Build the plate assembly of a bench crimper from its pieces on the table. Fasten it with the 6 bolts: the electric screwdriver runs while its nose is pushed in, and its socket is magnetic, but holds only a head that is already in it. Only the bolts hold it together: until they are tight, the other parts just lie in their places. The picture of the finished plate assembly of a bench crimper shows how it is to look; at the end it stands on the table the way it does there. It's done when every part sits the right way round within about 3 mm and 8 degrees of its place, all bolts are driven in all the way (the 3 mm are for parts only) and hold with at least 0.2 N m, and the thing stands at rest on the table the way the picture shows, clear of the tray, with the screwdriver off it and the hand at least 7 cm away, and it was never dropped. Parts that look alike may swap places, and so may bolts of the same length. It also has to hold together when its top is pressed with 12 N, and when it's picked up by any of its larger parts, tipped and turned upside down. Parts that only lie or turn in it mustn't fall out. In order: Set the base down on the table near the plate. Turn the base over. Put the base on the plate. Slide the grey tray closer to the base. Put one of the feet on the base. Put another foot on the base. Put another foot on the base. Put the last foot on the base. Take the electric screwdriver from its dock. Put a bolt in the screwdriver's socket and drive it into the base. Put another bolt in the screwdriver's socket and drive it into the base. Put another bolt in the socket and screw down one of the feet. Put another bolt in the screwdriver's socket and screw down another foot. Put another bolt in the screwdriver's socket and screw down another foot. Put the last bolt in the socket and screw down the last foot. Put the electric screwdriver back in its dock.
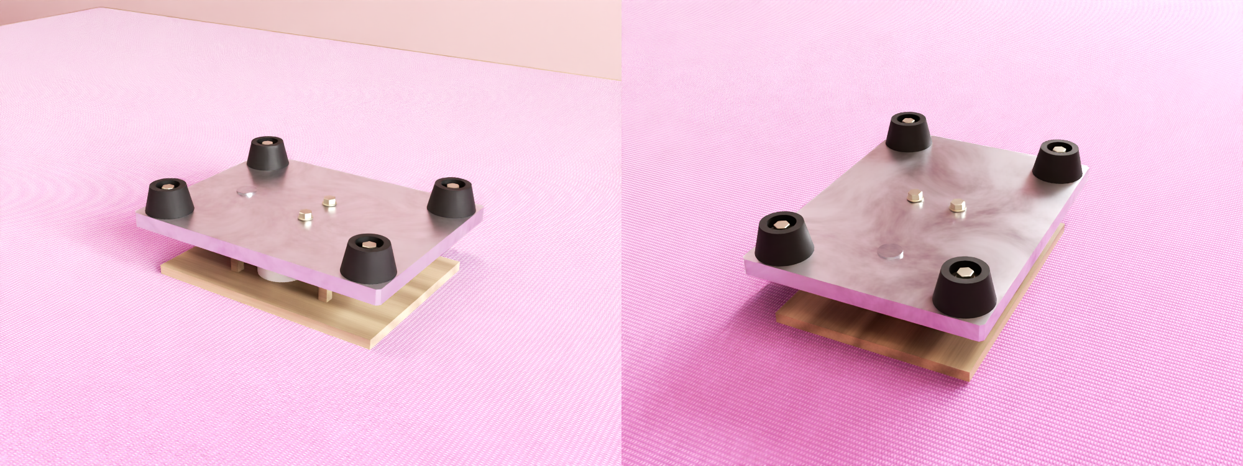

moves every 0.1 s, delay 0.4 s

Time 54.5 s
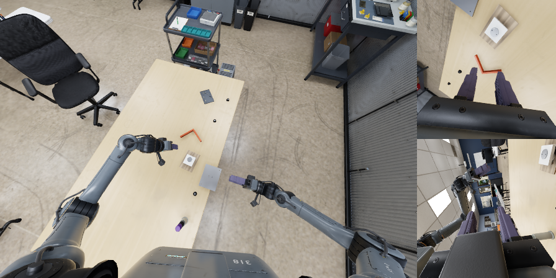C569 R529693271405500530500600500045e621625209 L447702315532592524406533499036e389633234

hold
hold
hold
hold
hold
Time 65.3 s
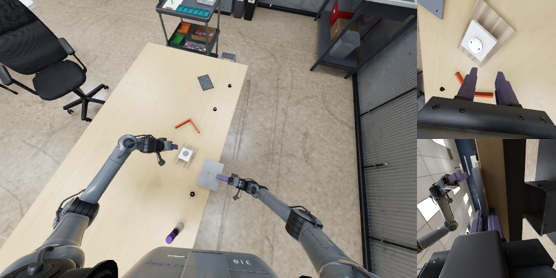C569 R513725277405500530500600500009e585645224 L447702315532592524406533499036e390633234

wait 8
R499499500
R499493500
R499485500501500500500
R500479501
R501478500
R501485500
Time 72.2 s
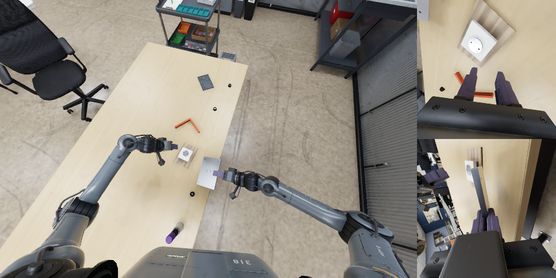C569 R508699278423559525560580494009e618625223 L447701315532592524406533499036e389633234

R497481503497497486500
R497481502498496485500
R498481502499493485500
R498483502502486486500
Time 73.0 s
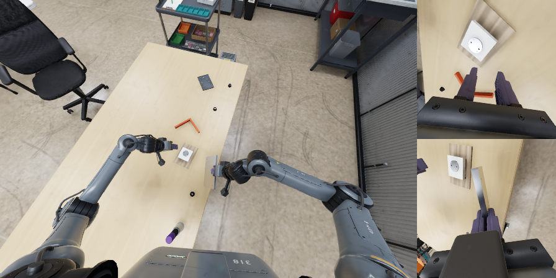C569 R506684278459590513591541501009e609621246 L447701315532592524406533499036e389633234

R500499500510472497500
R500499500510472497500
R500498501510472497500
R501498501509472497500e500491507
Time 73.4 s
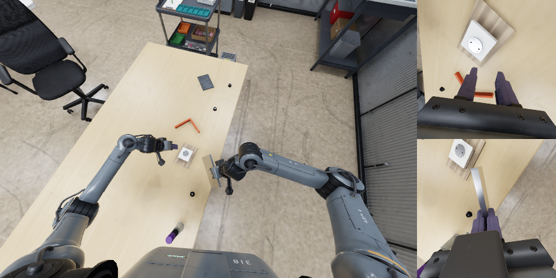C569 R506681278466594511587526542009e602617257 L447701315532592524406533499036e389633234

R500499500509472497500
R500499500510473497500
R500499499510472497500
R500498500510472497500
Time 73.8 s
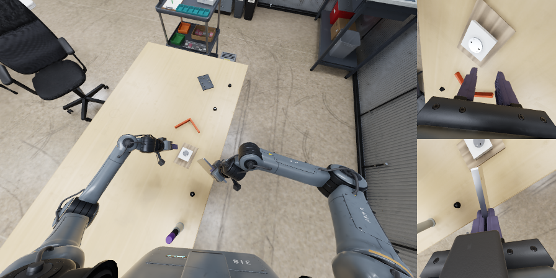C569 R506681278467594510561513578009e603615259 L447701315532592524406533499036e389633234

R500498501510472497500
R500498500510472497500e501491505
R500498500510472498500
R500498500510472498500
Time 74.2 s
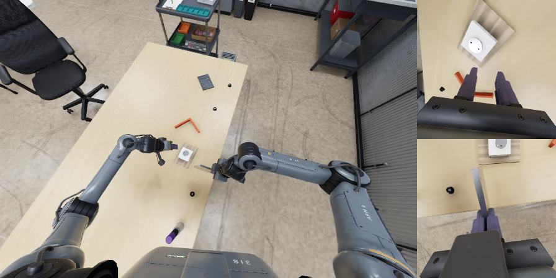C569 R506682277467594510522497597009e603612261 L447701315532592524406533499036e389633234

R501499501510472497500
R500498501510472497500
R500499500510472497500
R500501500511472499500e504493501
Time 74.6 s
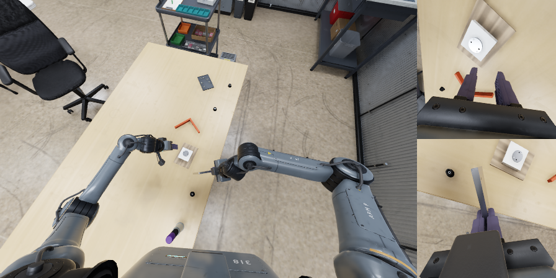C569 R506682277467594510479482596009e603609263 L447701315532592524406533499036e389633234

R500504499512473502500
R501509499512479507500
R502514499511485512500
R503516499509491514500
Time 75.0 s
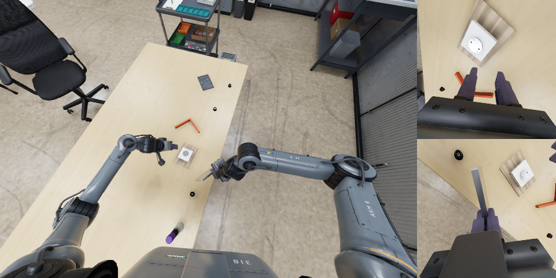C569 R507682277467594511440471574009e603606265 L447701315532592524406533499036e389633234

R504517500508496515500
R503516501508498516500
R503516500508498515500
R503515500508498515500
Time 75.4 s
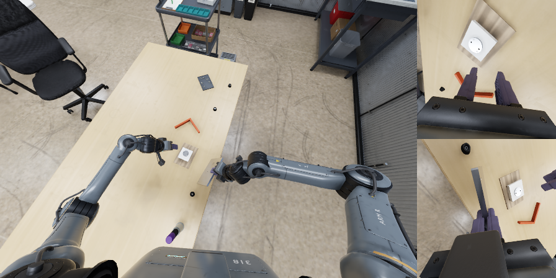C569 R507688277452587515427451547009e611607257 L447701315532592524406533499036e389633234

R503515500507498516500
R504515499507499516500
R504515498508499515500
R503515497508499515500e493514490
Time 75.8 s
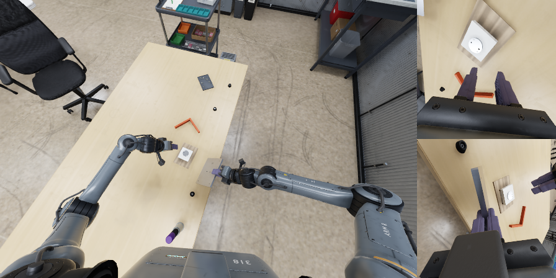C569 R508696277433571522438431537009e619612244 L447701315532592524406533499036e389633234

R503515499508499516500
R504514500508499515500
R504514499508499515500
R504514499509499515500
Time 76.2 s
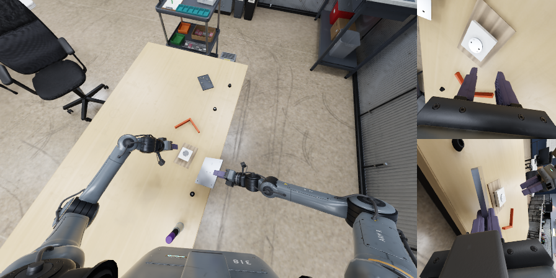C569 R509703277418551527455415526009e620617236 L447701315532592524406533499036e389633234

R504515500509500515500
R503514500508500515500
R503514498508500514500
R503515498506500510500
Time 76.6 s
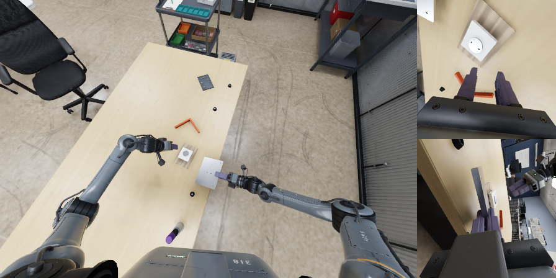C569 R511710277409528530476404514009e614625232 L447702315532592524406533499036e389633234

R501517499503500506500
R500515501
R499511500
R500507500
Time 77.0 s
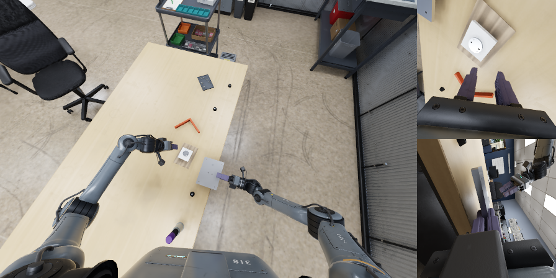C569 R513717276405504531496400502009e600638226 L447702315532592524406533499036e390633234

R500505500
R500504500
R499504501501500502500
hold
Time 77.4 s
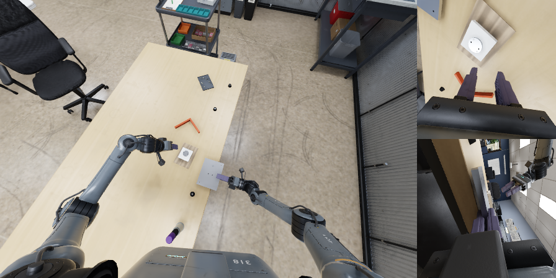C569 R513724276405501531499400500009e589644224 L447702315532592524406533499036e390633234

R499500500
hold
hold
R500500500500499499535
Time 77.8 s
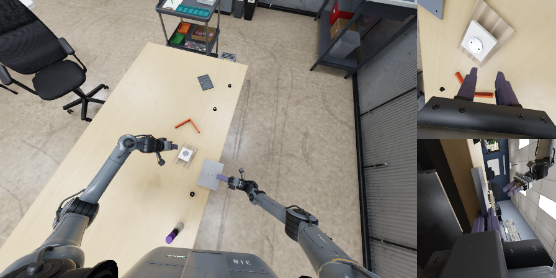C569 R513726276405500531500400500009e584645224 L447702315532592524406533499036e389633234

hold
hold
hold
hold
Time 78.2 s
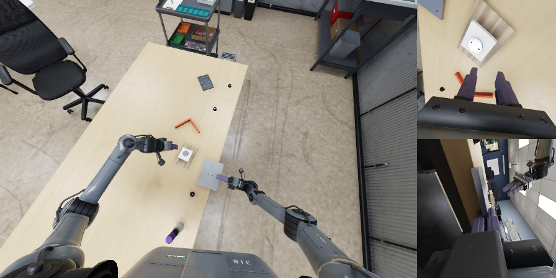C569 R513726276405500531500400500009e583646224 L447702315532592524406533499036e389633234

R501500500
hold
hold
hold
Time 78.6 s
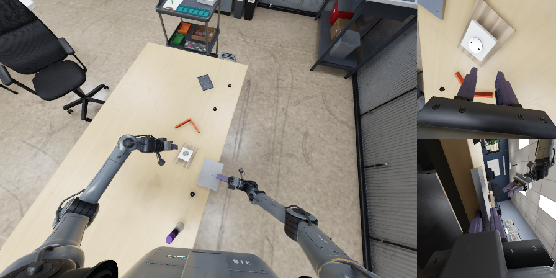C569 R513726276405501531500400500024e583645224 L447702315532592524406533499036e389633234

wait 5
R504500498
R514499495
R522499493
R524501492
R523500491
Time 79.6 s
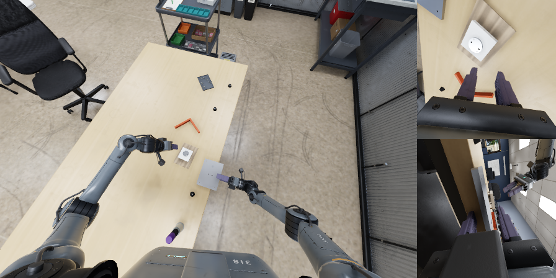C569 R513726276405501530499400500044e584645224 L447702315532592524406533499036e389633234

R521495492
R519485495
R512471498
R505459500
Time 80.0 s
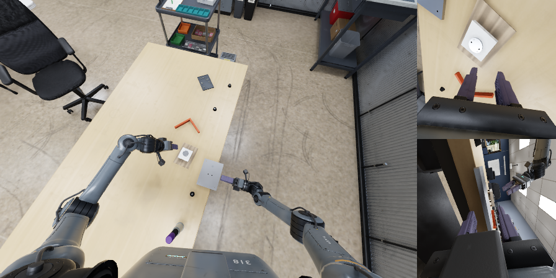C569 R521726273405501530499400500044e588644222 L447702315532592524406533499036e389633234

R502454499
R501452498
R501451498500500501500
R501456499
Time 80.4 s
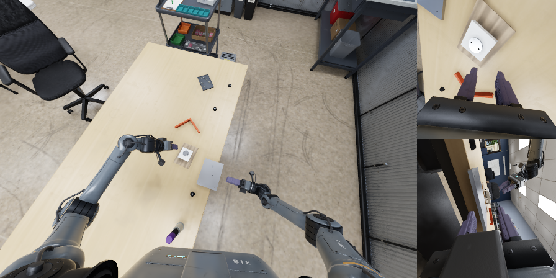C569 R528719271405501531499400500044e601639221 L447702315532592524406533499036e389633234

R501466500
R499479500
R499491500
hold
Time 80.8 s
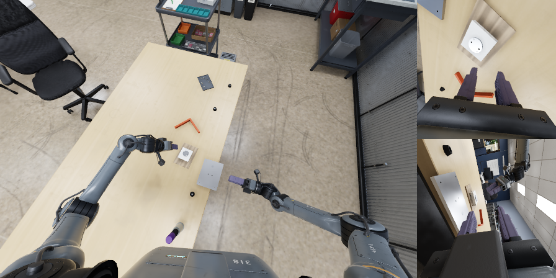C569 R529698270405501531499400500044e620624221 L447702315532592524406533499036e389633234

hold
hold
hold
hold
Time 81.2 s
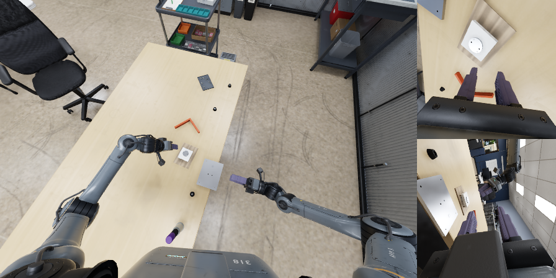C569 R529688270405501531499400500044e626617221 L447702315532592524406533499036e389633234

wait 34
R500497500 L500498500
R500492500e500491502 L500492500e500492500
R500485501e499484502 L500484500e500483500
R500478501e499477501 L500478501e500476500
R500474500e499473500 L500474500e500473500
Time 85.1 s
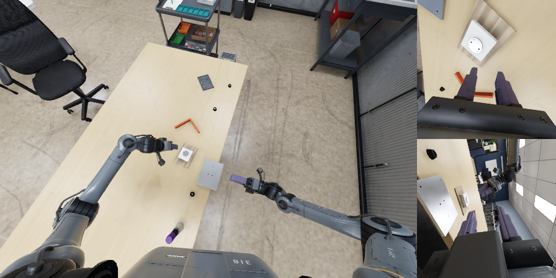C569 R529688270405500531500400500044e626617221 L447702315532592524406533499036e389633234

R500472500e499471500 L500471500e501470499
R500472500e498470499 L500472500e502469499
R500474500e496472499 L500475500e503470498
R500480500e495477499 L500480500e504474497
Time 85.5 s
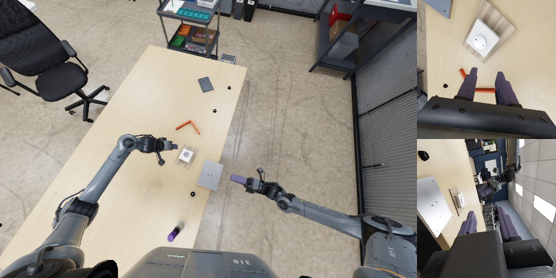C569 R529687270405500531500400500044e626618222 L447701315532592524406533499036e389634234

R500487500e494484499 L500488500e505481497
L500496499
hold
hold
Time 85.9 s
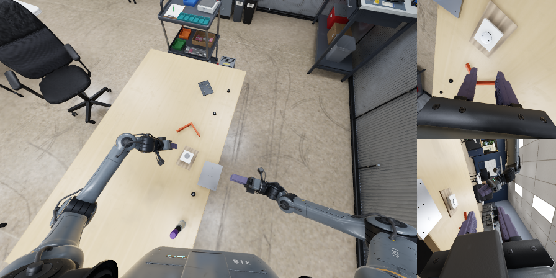C569 R529686270405500531500400500044e627616222 L447699315532592524406533499036e388633234

L500498501
hold
hold
hold
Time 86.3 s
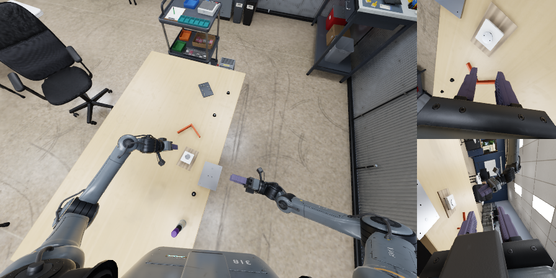C569 R529688270405500531500400500044e626617222 L447702314532592524406533499036e389633234

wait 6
R500500500500500500492
R499504499492500499500 L504503493499499500500
R498510497480500496500 L509507482498498500500
R497516496468502494500 L515511471498497500500
R495521495460504493500 L519513464497496499500
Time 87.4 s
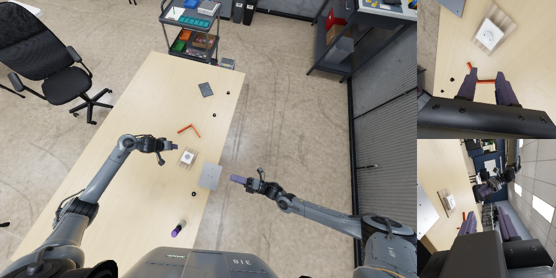C569 R529688270405500531500400500044e626617222 L447701315532592524406533499036e389633234

R494523494456506492500 L520514460496495499500
R495523495456509490500 L521514460496495500500
R497523495457513489500e500495507 L522515460497496500500
R497522494457516489500 L521516461497496499500
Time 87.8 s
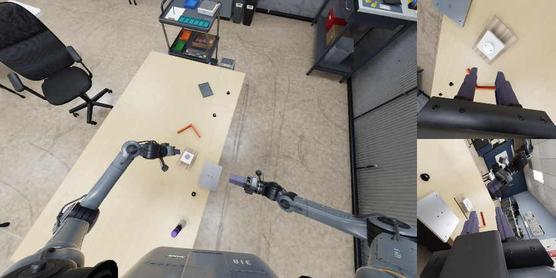C569 R528693269406517530494407536036e628614222 L452705306531592523406533494036e390635229

R496522494459518489500 L521515461496495500500
R497522494460521487500 L521514462496495500500
R498521494462524486500 L521513461497495499500
R497522494464526485500 L521513461497496499500
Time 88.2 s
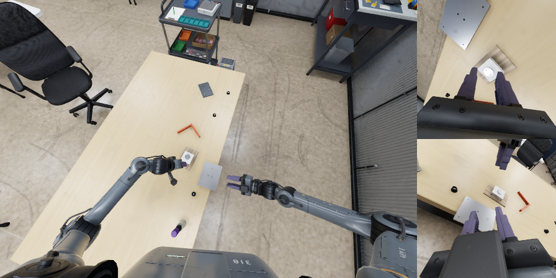C569 R526703266415548522495451587036e628612224 L462712288530593519407533486036e392638218

R497522493466527484500e482514519 L520514461497496500500
R498521495468529483500 L521515462497495500500
R499521495471531481500 L521514462497495500500e504500486
R498520493474532480500 L521513461497495500500
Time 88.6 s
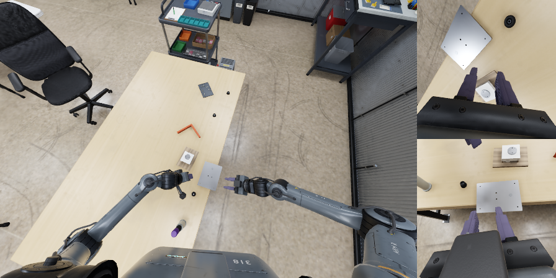C569 R525713264433574511524507597036e625615227 L471718271530594516408533477036e394640207

R498516495479528482500 L517511466497496500500
R499512495485522486500 L513509474497497500500
R500507497492514491500 L508506485
R500503499497506496500 L503502494
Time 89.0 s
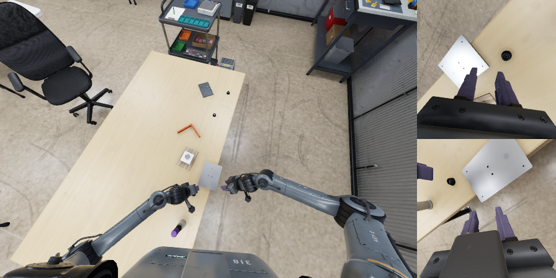C569 R523722261458591497568534565036e616622235 L481724254528595514410531469036e397640199

R500501500499501499500 L501500499
hold
hold
L500500500 B500499502
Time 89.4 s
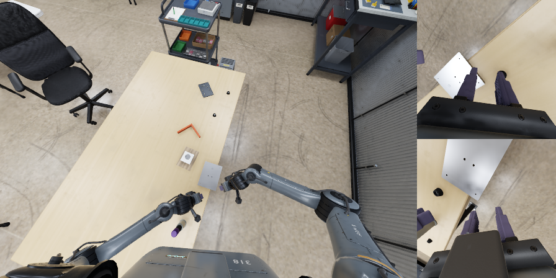C569 R523727260473596490589529536036e606628239 L486728244528595512412530464036e399641195

B502496508
B504491518
B506486529
R501500500 B508482540
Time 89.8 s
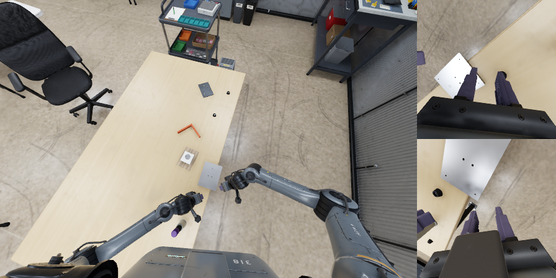C569 R523727260473596489589529536036e605629240 L486728244528595512412530464036e399641195

B510477549
B513473557
B514470564
B516468569
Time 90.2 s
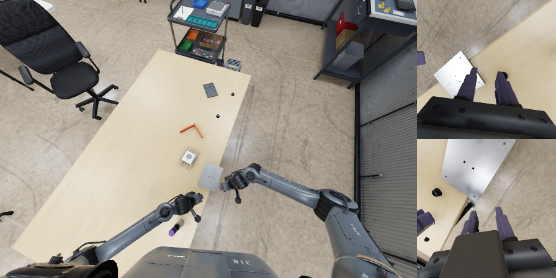C569 R523727260473596489589529536036e604629238 L486728244528595512412530464036e398641196

B517466573
B517465576
B517465577
B517465577
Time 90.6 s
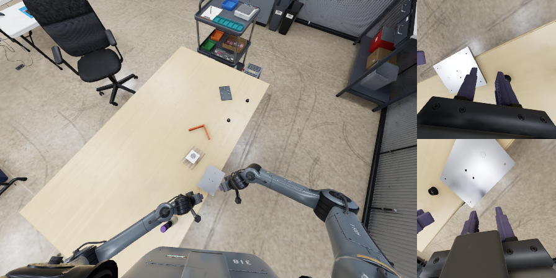C569 R523727260473596489589529536036e604629236 L486728244528595512412530464036e397641197

B517466575
B516467571
B515469565
B513472559
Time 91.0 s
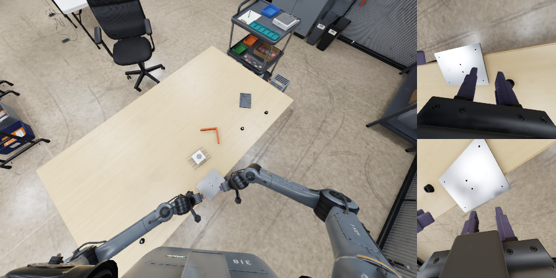C569 R523727260473596489589529536036e604629236 L486728244528595512412530464036e397641197

B511476552
B509481543
B507485533
B505489523
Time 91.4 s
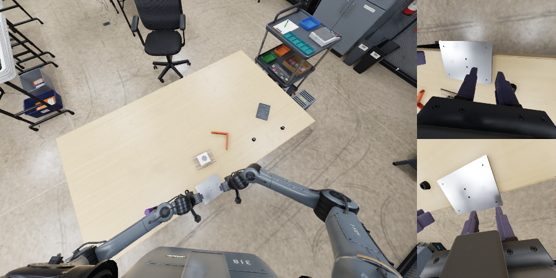C569 R523727260473596489589529536036e604629237 L486728244528595512412530464036e397641197

B503494512
hold
hold
hold
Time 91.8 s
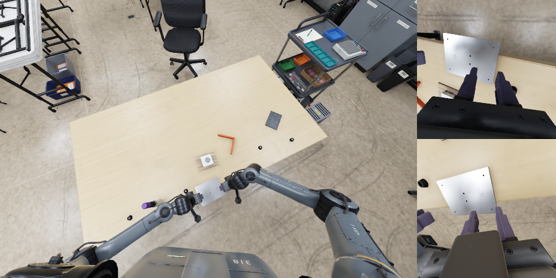C569 R523727260473596489589529536036e605629238 L486728244528595512412530464036e398641196

hold
hold
hold
hold
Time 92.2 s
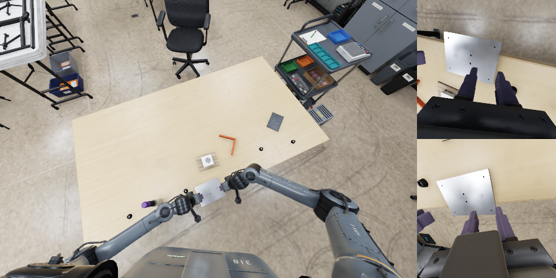C569 R523727260473596489589529536036e605629240 L486728244528595512412530464036e399641195

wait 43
R497507501500499500500 L500508501500499500500
R493519502500498500500 L499520502500498500500
R491529503500498500500 L499530503500498500500
R490534503500498500500 L500535503500498500500
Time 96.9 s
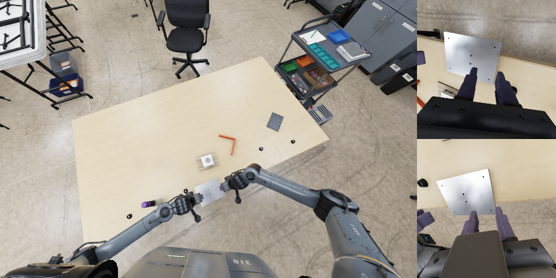C569 R523727260473596489589529536036e605629240 L486728244528595512412530464036e399641195

R493530502500498500500 L501530503500498500500
R496522500 L501520502
R499515500 L502513501
R498509500 L503509501
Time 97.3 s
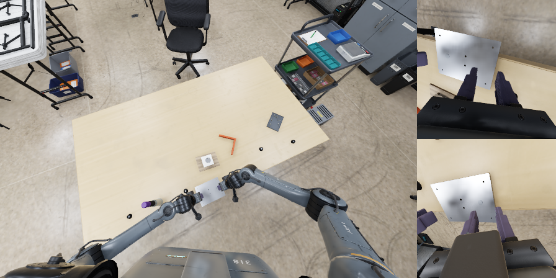C569 R520736261473596488588529538036e600632240 L485738245527595512413530462036e402642196

R497505499 L503506502
R495502498 L505502502
R494500498 L507501503
R493501497 L509501504
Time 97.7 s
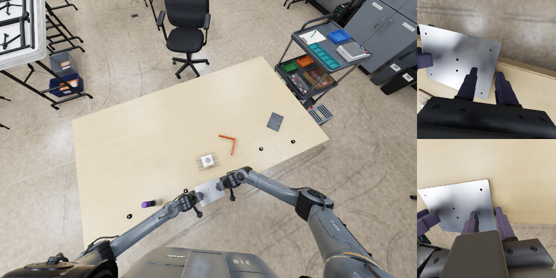C569 R518745261473596488587529539036e592636241 L486746246527595513413530461036e407645198

R490501496 L510501504501500499500
R488501495 L512501505
R487501494499500503507 L513501505
R487501494499500504500 Le504502506
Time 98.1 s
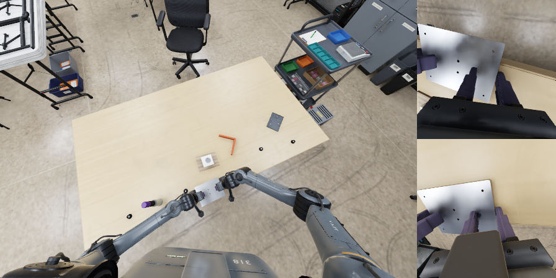C569 R517746261474596488588528539038e591636240 L488747246526596512413529460038e409646199

hold
L512501505502500495504
hold
hold
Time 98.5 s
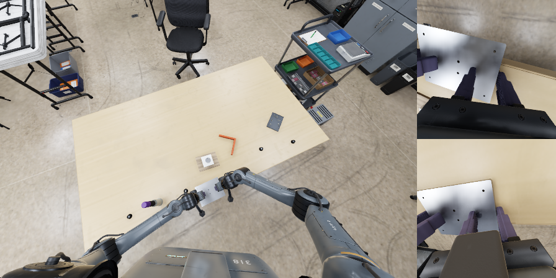C569 R517746261477597489588525539041e590637240 L488747247524597511412526460041e410646199

hold
hold
hold
hold
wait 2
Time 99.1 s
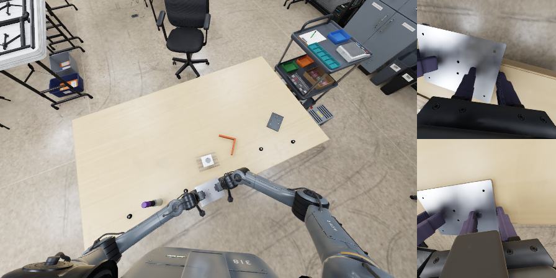C569 R517747261477597490588525539041e590637240 L488748247523597511412526460041e410646200

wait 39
R488495495 L512495505
R488486495e505497502 L512486505
R488477495 L512476505
R487474495 L512472506
R486477494499502504500 L509474507502502496500
R483482493499506505500 L505479509502506496500
R479487492498510505500 L500485511502510495500
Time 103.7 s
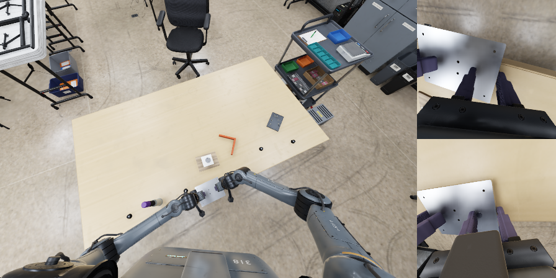C569 R517743260477597490588525539041e591636241 L488744246524596511412527460041e409646200

R476493491498513505500 L497491513501513495500
R474496491499514505500 L495494513501515496500
R474496491499515505500 L495496513501515495500
R474495492499515505500 L496497512501515495500
